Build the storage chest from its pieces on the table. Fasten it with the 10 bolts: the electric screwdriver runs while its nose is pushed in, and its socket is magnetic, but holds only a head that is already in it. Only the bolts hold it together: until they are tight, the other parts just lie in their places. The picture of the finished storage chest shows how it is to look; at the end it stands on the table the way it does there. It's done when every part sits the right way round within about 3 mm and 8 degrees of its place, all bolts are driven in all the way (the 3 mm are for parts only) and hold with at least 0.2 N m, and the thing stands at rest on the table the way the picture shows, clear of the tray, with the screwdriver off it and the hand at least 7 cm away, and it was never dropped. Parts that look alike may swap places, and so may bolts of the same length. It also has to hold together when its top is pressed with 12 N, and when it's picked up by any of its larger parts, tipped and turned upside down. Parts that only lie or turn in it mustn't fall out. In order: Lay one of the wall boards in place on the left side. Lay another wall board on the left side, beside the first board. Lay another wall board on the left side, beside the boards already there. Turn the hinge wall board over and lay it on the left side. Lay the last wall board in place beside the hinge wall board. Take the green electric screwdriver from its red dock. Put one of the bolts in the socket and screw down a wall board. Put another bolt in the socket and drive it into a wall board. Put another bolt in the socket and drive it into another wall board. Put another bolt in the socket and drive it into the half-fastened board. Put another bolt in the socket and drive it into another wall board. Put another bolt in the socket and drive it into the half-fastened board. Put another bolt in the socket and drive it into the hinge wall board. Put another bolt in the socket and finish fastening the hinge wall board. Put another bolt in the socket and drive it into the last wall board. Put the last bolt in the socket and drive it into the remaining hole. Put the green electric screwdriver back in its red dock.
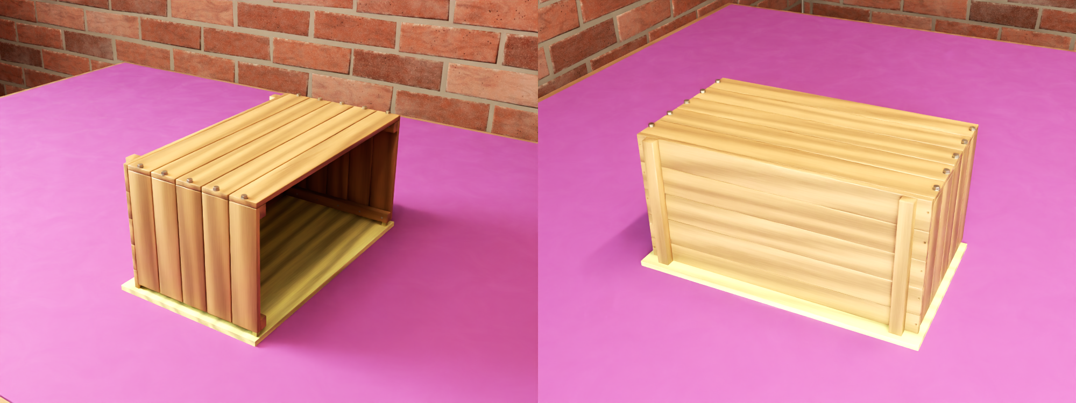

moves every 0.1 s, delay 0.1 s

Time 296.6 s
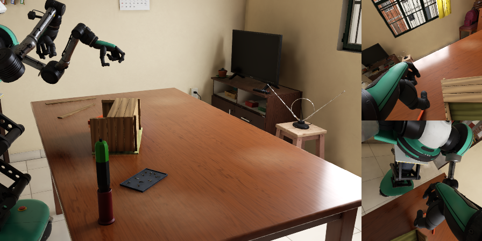C518 R358557639516598488421520558020t516522606i517572607m506543574r490541566l479539560e345552572 L421570681529594481411520460026t516481607i516425608m506456574r490460566l479461559e333585721

hold
hold
hold
L498498500500500500500
hold
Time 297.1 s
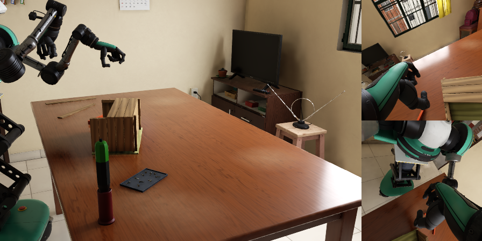C518 R359557639516598488421520557020t516522606i517572607m506543574r490541566l479539560e345552572 L421571681530594481411520459026t516481607i516425608m506456574r490460566l479461559e333586720

hold
L500499500
hold
hold
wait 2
L498502503
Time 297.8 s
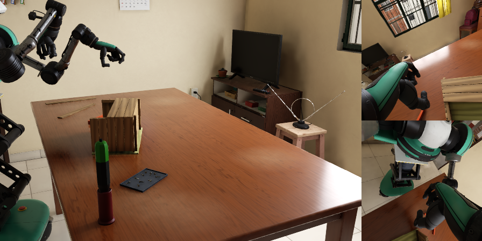C518 R359557639516598488421520557020t516522606i517572607m506543574r490541566l479539560e345552572 L421571681529594481411520459026t516481607i516425608m506456574r490460566l479461559e333586720

L494506507500502501500e497504514
L486513514501505501500e493506532
L478520521501507502500e486508547
L472525526501509503500
L469527528501510503500
